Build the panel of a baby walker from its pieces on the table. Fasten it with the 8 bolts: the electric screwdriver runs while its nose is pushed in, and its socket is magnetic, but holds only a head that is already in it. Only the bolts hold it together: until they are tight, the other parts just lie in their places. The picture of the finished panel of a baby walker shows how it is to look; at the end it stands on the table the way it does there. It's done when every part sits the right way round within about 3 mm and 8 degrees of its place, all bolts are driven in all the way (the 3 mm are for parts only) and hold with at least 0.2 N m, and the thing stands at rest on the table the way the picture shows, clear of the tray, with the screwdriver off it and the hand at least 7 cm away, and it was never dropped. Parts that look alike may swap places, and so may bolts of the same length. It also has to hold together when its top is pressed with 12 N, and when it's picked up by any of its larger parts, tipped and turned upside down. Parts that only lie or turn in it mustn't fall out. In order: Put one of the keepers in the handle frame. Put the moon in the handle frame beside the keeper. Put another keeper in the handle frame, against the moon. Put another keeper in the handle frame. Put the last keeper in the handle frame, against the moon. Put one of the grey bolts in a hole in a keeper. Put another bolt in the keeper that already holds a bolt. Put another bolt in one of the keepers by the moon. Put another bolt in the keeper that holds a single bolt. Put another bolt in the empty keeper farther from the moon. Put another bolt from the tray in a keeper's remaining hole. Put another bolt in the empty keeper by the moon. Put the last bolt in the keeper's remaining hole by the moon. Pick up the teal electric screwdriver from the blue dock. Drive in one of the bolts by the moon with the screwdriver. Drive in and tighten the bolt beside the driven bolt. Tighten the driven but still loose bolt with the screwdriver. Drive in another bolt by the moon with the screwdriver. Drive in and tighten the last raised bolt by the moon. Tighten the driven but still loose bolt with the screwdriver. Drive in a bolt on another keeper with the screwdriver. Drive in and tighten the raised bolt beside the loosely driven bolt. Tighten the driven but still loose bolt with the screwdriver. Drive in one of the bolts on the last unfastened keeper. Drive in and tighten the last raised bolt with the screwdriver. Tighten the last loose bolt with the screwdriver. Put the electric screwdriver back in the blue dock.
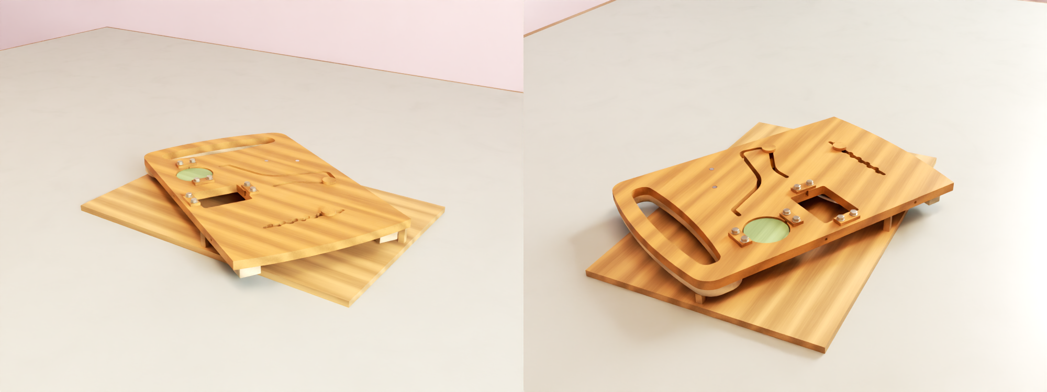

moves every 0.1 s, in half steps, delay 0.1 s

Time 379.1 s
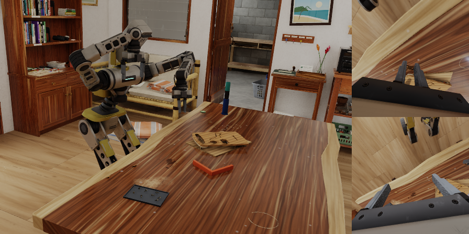C518 R447579651500600498568501574110e390557629 L516636700508596472596500527020e522568788

R482500495500506500500 L491500480500504500500 B501500425
R485498496500506500500 L489500485498504501500 B501500422
R488500497 L491500489498504501500 B501500419
R491500500500502500500e489498505 L494500492 B500500418
R492500501500502500500 L495498493500502500500 B500500417
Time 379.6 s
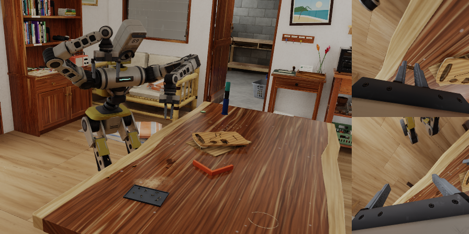C518 R417579644500600499587501550110e354558640 L498636670499596470600500498020e529568750

B501500418
R500500500 L500500500 B501500420
R504500498 L503500503 B501500423
R506498499500498500500 L506500504500498500500 B500500426
R510498498500496500500 L509500505 B500500430
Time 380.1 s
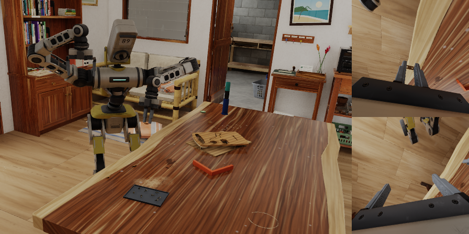C518 R383579647499600499598501518110e325557663 L468636646489596473593500464020e525568713

R512500497 L511500506500496500500 B500500436
R514500496500496500500 L517500508500496500500 B501500442
R516500493500494500500e515502485 L519500509500494500500 B501500449
R520500491500494500500 L521500508500494500500 B500500456
R519500489500494500500 L524500509500494500500 B500500464
